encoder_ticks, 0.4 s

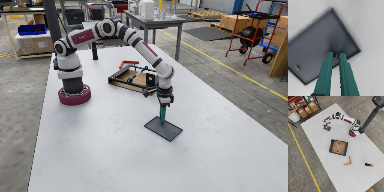R joints 44 61 67 -16 61 -50, 370 -360 20, 0 0 -100, 19 98 0, 12. Camera 53 -998 575, 29 81 -52, 94 -33 1
2553,2738,2811,1863,2741,1484,12

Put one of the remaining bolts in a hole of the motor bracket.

2553,2743,2811,1865,2734,1486,22
